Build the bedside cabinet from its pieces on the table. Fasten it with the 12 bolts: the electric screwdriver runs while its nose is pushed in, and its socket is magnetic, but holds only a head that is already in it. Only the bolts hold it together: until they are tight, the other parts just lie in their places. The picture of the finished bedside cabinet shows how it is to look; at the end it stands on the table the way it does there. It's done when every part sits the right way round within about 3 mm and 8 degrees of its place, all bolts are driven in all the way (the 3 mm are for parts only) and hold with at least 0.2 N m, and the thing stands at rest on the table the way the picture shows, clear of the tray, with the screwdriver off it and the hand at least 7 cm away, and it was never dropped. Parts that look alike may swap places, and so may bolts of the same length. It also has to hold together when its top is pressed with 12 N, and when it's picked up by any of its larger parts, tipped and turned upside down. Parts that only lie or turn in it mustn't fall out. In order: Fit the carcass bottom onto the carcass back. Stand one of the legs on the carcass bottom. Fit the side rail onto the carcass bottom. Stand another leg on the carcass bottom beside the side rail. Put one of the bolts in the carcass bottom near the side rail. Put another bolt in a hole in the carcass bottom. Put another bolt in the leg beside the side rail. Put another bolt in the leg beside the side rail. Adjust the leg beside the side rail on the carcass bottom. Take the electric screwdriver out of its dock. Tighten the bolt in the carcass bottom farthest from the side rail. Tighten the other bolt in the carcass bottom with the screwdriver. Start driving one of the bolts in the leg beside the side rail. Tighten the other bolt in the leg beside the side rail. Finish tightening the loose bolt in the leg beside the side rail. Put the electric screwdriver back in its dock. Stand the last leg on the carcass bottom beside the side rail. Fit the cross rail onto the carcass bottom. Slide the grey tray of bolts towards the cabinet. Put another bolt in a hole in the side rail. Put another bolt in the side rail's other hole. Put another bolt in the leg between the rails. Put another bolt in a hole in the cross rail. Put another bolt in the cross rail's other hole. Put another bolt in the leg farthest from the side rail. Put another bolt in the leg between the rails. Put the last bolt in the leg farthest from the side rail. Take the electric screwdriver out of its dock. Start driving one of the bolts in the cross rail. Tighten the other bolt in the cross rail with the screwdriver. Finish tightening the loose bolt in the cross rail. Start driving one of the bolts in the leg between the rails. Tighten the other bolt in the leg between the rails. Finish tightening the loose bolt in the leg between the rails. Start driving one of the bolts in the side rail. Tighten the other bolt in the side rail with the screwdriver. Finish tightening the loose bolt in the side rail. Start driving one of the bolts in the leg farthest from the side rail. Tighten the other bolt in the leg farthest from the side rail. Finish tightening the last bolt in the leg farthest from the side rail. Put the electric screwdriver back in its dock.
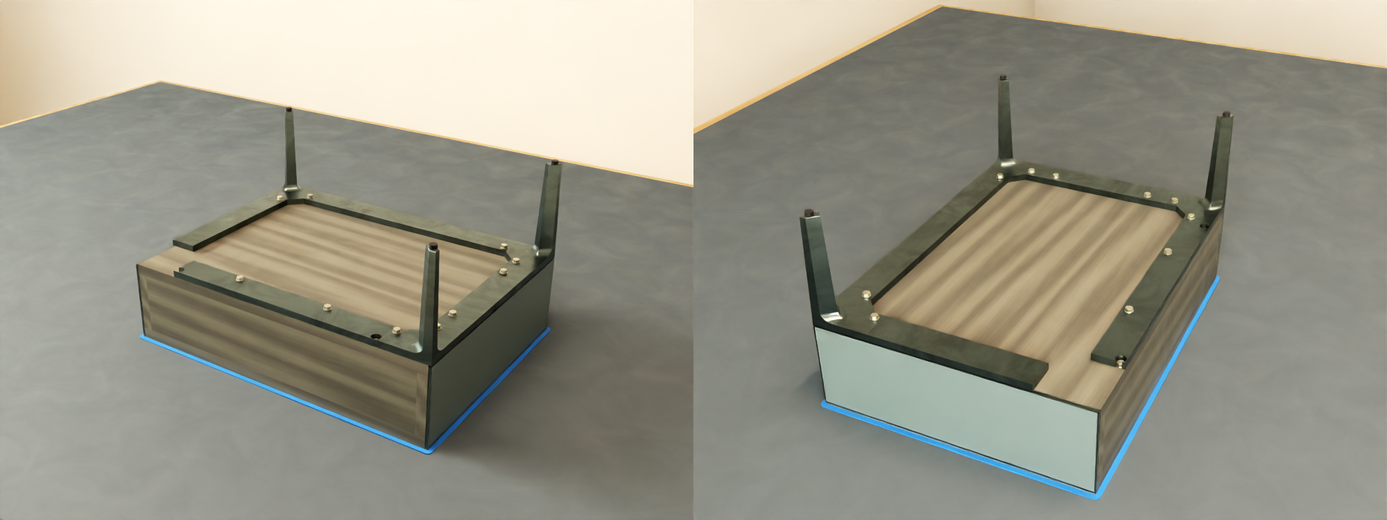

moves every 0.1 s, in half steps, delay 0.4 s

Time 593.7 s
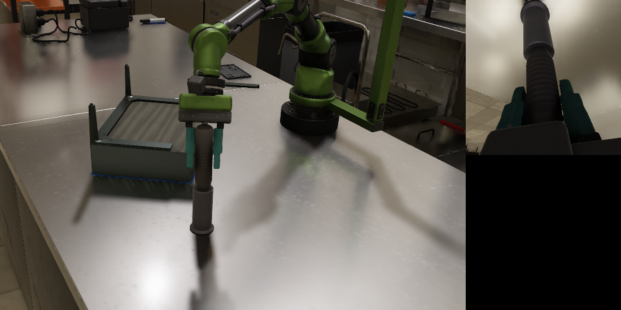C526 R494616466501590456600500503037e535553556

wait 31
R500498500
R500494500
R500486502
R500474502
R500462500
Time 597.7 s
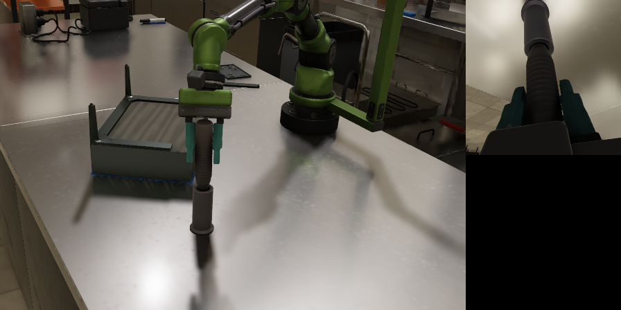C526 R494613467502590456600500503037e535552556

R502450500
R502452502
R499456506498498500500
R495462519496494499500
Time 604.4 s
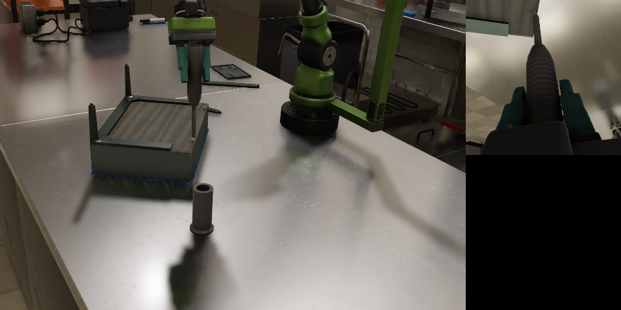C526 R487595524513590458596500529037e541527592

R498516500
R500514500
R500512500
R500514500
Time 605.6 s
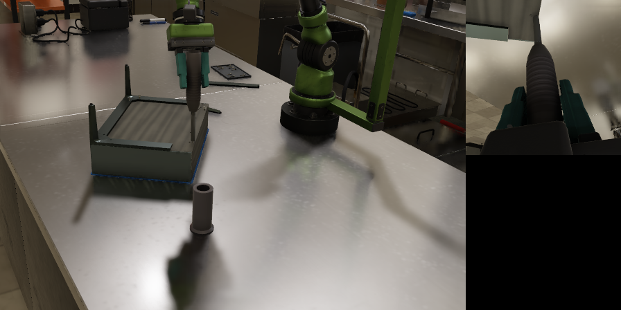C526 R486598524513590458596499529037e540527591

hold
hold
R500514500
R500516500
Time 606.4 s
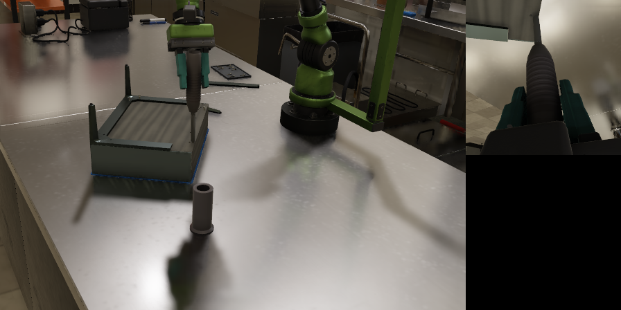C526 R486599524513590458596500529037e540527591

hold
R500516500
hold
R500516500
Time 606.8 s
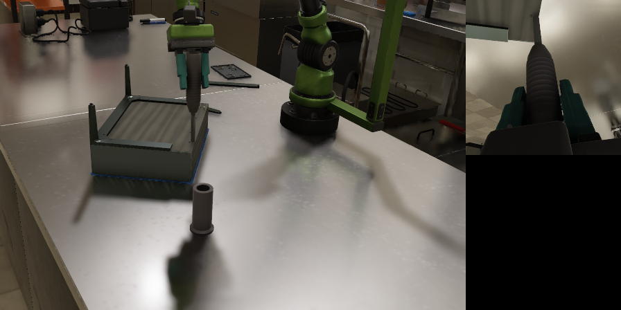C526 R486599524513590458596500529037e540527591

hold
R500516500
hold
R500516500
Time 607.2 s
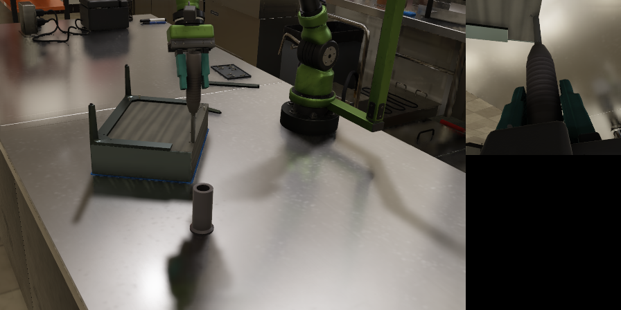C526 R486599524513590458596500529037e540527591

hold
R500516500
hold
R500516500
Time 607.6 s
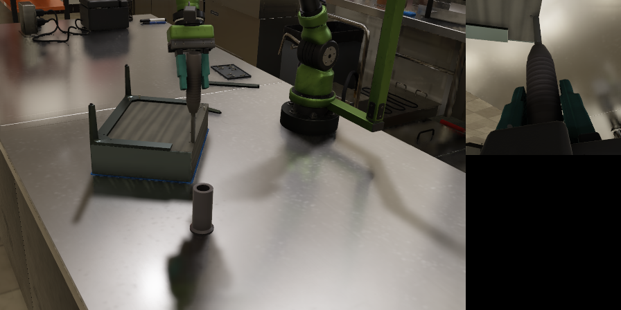C526 R486599524513590458596500529037e540527591

hold
R500516500
hold
hold
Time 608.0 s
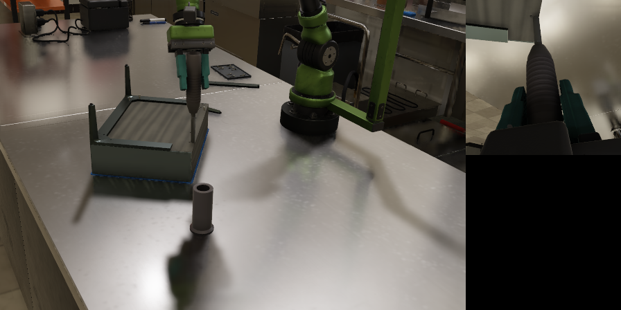C526 R486599524513590458596500529037e540527591

R500516500
hold
hold
hold
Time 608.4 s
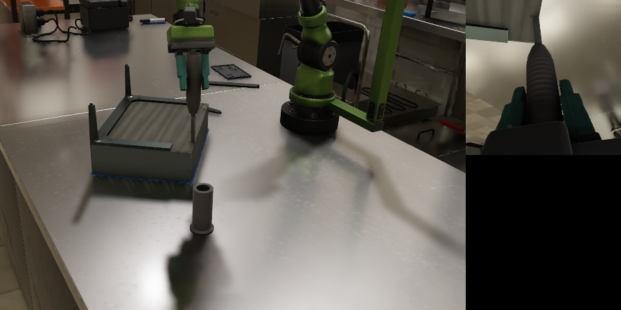C526 R486599524513590458596500529037e540527591

hold
hold
hold
hold
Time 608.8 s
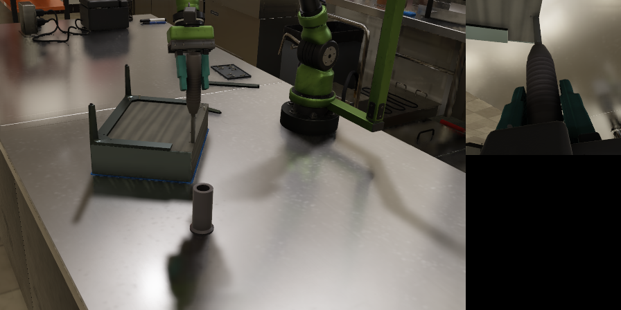C526 R486599524513590458596500529037e540528591

hold
hold
R500516500
hold
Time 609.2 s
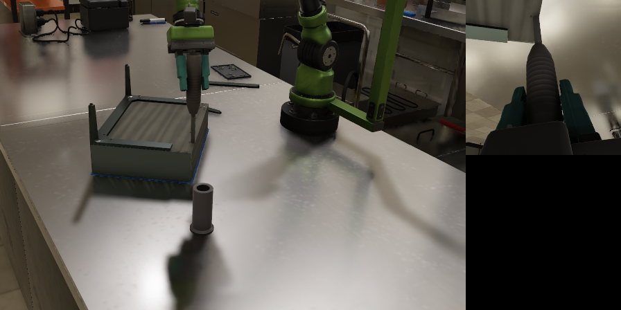C526 R486599524513590458596500529037e540528591

hold
hold
hold
hold
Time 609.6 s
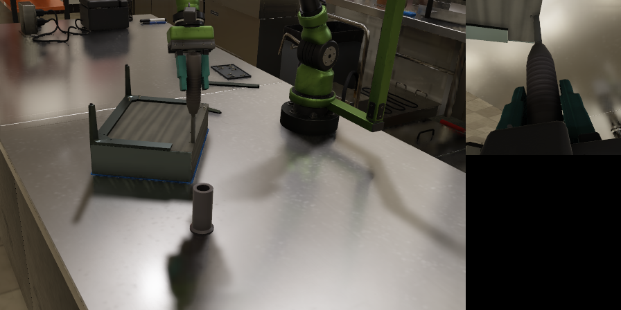C526 R486599524513590458596500529037e540527591

hold
hold
hold
hold
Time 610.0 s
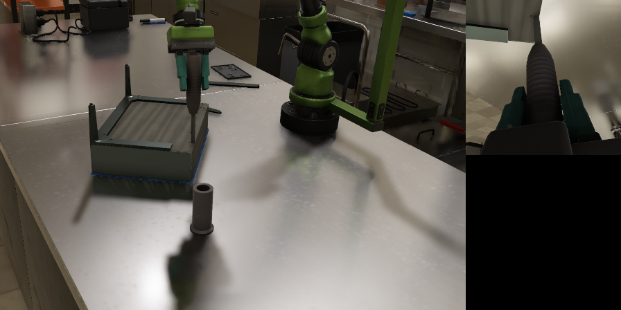C526 R486599524513590458596500529037e540527591

hold
hold
hold
hold
hold
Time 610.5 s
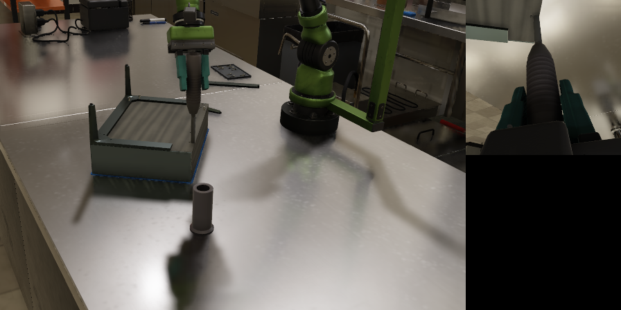C526 R486599524513590458596500529037e540527591

hold
hold
hold
hold
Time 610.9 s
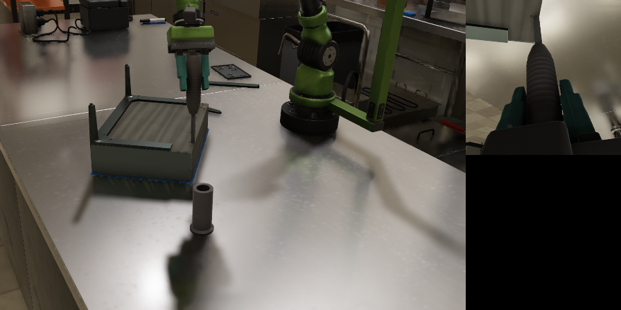C526 R486599524513590458596500529037e540527591

R500514500
R500510500
R500500500
R500488500
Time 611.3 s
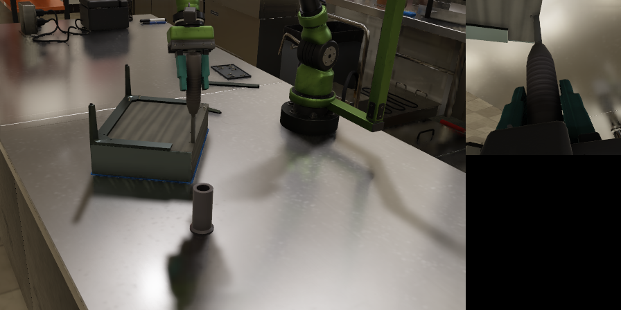C526 R486599524513590458596500529037e540527591

R502480502
R501470504
R501470516
R502478535
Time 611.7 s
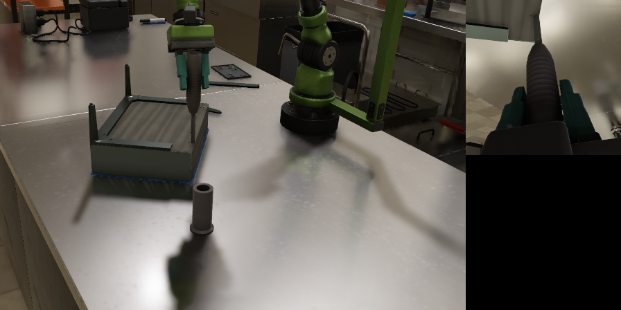C526 R486599524513590458596500529037e540527591

R504488553
R505496568
R505500580
R505500584
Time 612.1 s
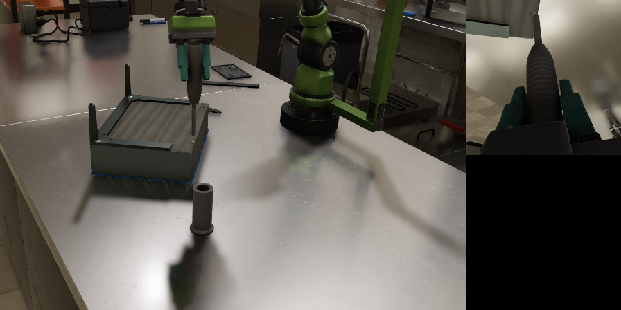C526 R486594527512590458596500529037e542527593

R507500584
R509500582
R509502581
R505502580
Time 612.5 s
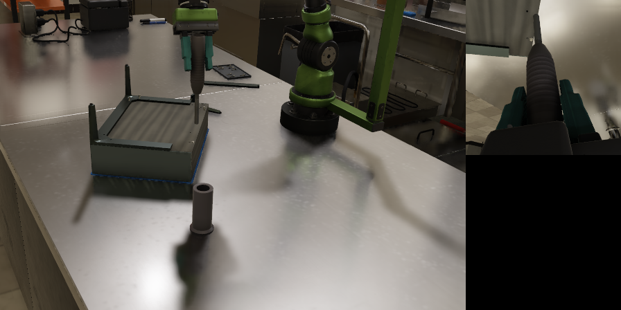C526 R487593542512590458596500529037e547524600

R506502578
R506500574
R506498562
R503500545
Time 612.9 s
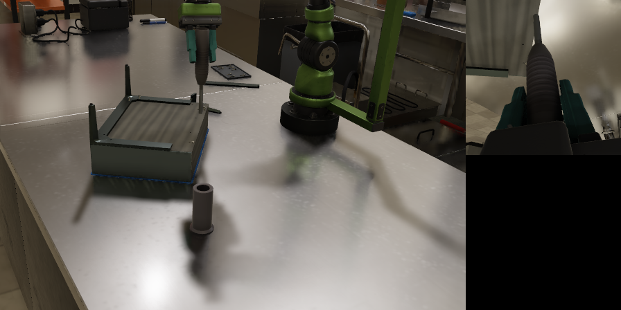C526 R489594560512590458596500529037e553522606

R502500523
R500500510
hold
hold
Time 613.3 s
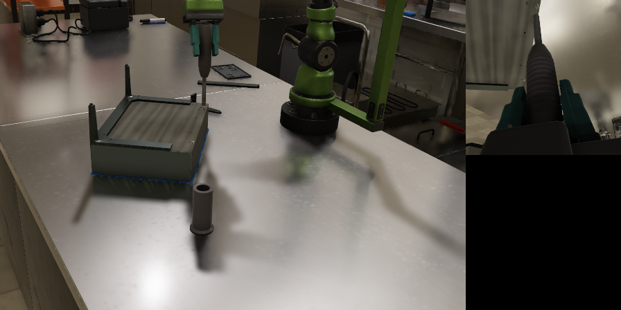C526 R490594574512590458596500529037e556521609

hold
hold
hold
hold
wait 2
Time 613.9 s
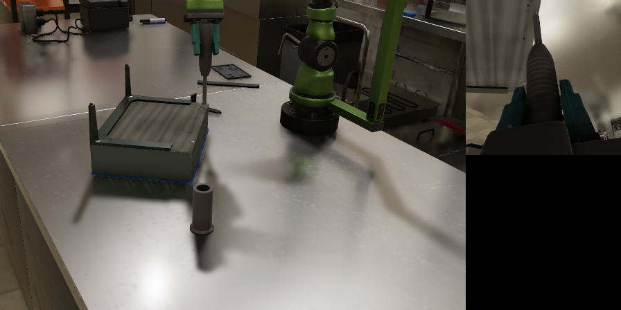C526 R490594576512590458596500529037e557521610

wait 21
R500502498
R501506496
R501510496
R500512498
R500512500
R500512500
R500514500
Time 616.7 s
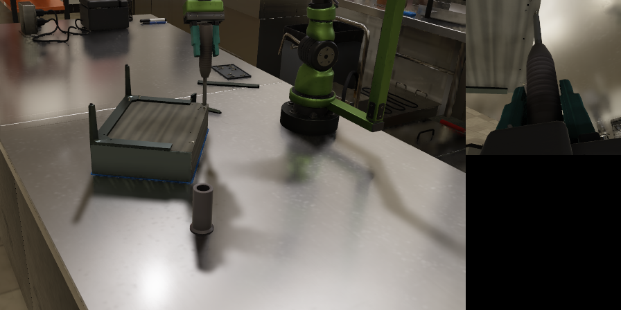C526 R490595575512590458596500529037e557521610

R500514500
hold
R500510500
R500512500
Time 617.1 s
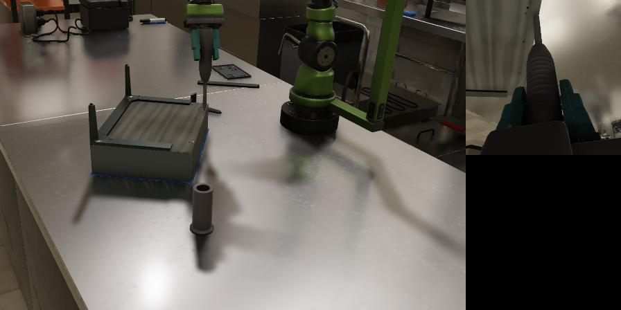C526 R490598575513590458596500529037e556521609

hold
hold
R502512500
hold
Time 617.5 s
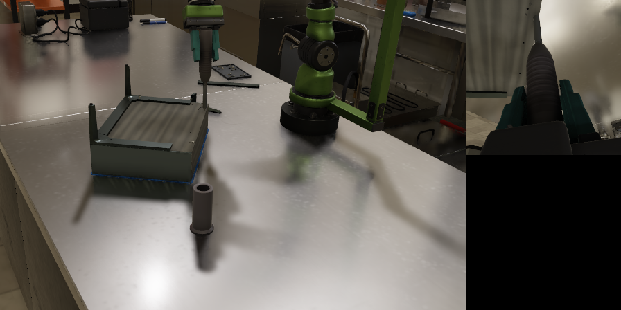C526 R490598575513590458596500529037e556521609

hold
hold
hold
hold
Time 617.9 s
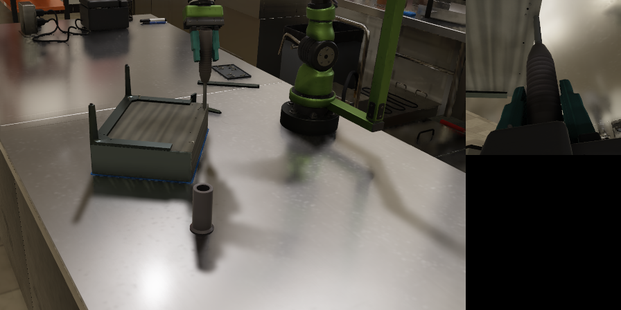C526 R490598576513590458596500529037e555521609

hold
hold
R500512500
hold
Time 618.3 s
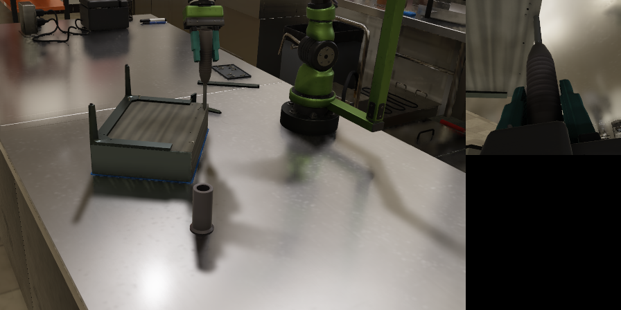C526 R490598576513590458596500529037e556521609

R500514500
hold
hold
hold
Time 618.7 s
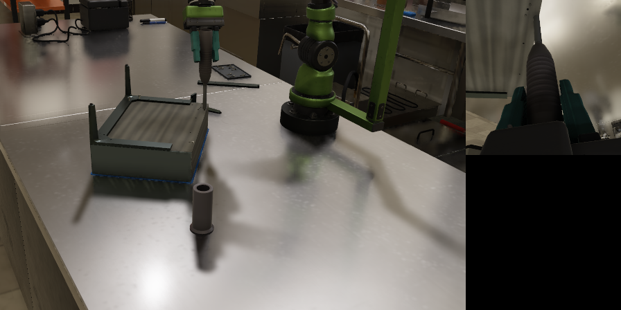C526 R490599575513590458596500529037e555521609

hold
hold
hold
R502514500
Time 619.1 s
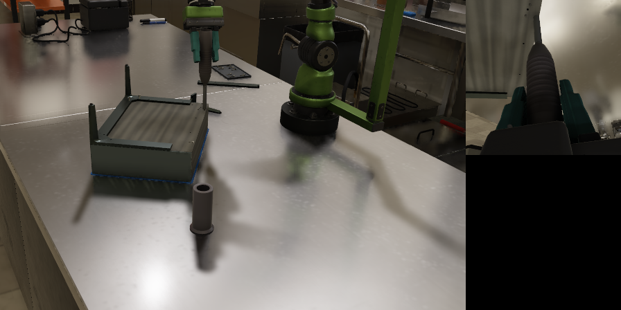C526 R490599576513590458596500529037e555521609

hold
hold
hold
hold
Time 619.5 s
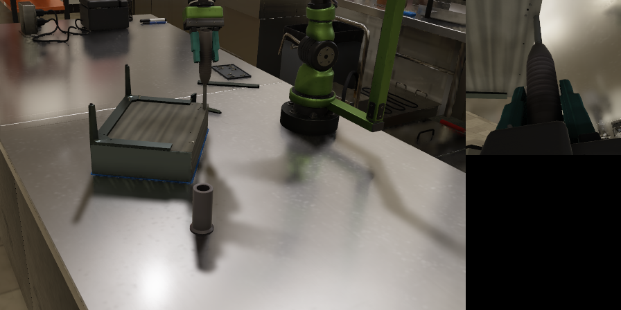C526 R490599576513590458596500529037e555521609

hold
R500514500
hold
hold
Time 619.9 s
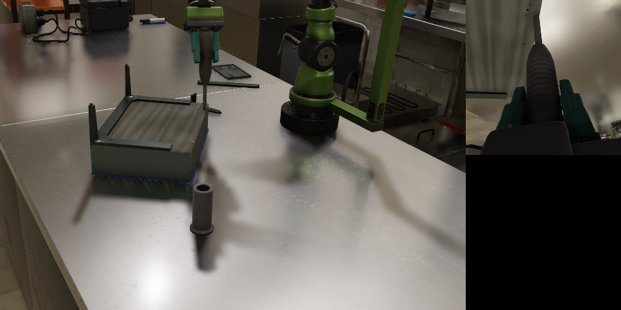C526 R490599576513590458596500529037e555521609

hold
hold
hold
hold
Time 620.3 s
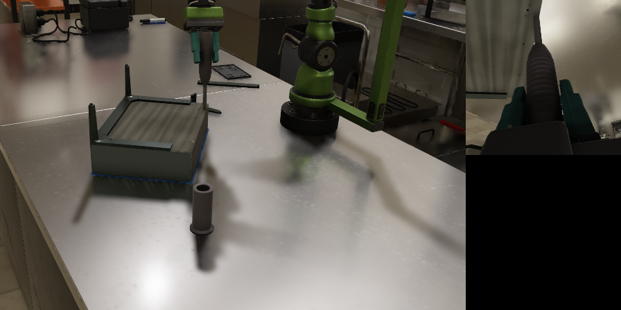C526 R490599576513590458596500529037e555521609

R500514498
hold
hold
hold
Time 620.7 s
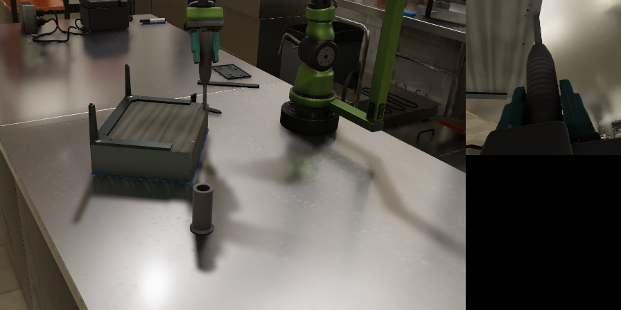C526 R490599576513590458596500529037e555521609

hold
hold
R502512500
hold
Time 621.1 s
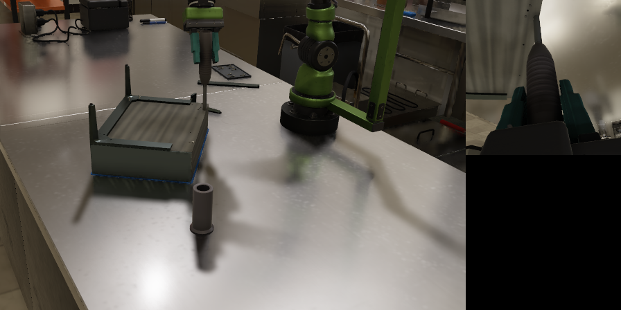C526 R490599575513590458596500529037e555521609

R500512500
hold
hold
hold
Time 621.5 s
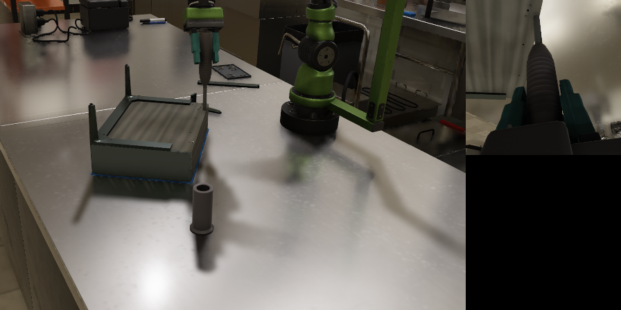C526 R490600576513590458596500529037e555521609

hold
hold
R500514500
hold
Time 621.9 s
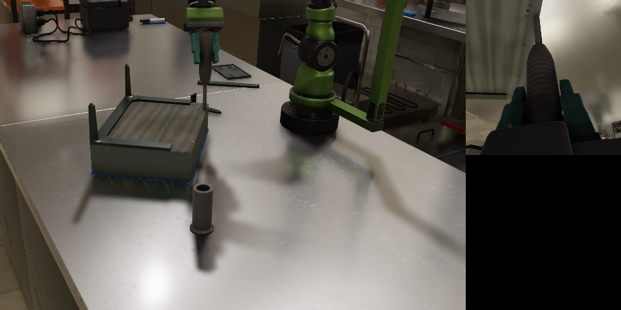C526 R490600576513590458596500529037e555521609

hold
hold
hold
hold
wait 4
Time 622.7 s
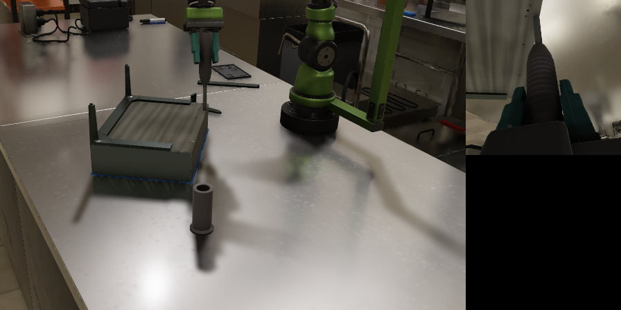C526 R490600576513590458596500529037e555521609

hold
hold
hold
hold
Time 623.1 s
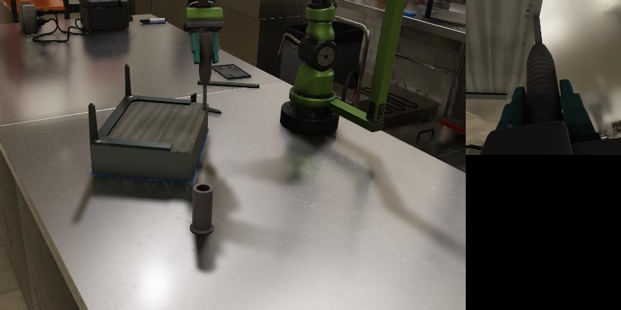C526 R490600576513590458596500529037e555521609

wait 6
R502512500
R502508498
R500502498
R500490498
R500478500
R498472502
